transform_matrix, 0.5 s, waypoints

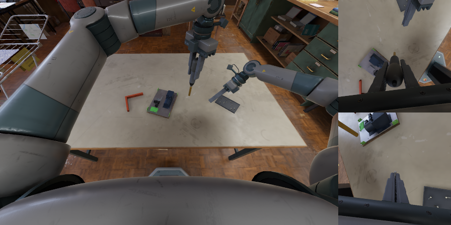R 589 -280 80, -10 57 -82, 64 -59 -49, 2. L 581 -125 290, -1 0 -100, -84 -53 0, 34. Base. Head -1 56. Camera 127 -4 645, 55 0 -84, -1 -100 0
right matrix: 0.760 0.643 -0.095 0.589 0.572 -0.592 0.568 -0.280 0.309 -0.486 -0.818 0.080; gripper: 0.002
left matrix: 0.535 -0.845 -0.006 0.581 -0.845 -0.535 0.002 -0.125 -0.005 0.005 -1.000 0.290; gripper: 0.034
base: 0.000 0.000 0.000
head: -0.009 0.986

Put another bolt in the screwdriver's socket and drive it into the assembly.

right matrix: 0.487 0.874 -0.002 0.589 0.633 -0.351 0.690 -0.234 0.602 -0.337 -0.723 0.085; gripper: 0.000
left matrix: 0.562 -0.827 0.000 0.589 -0.827 -0.562 -0.006 -0.162 0.005 0.003 -1.000 0.293; gripper: 0.024
head: -0.011 0.986
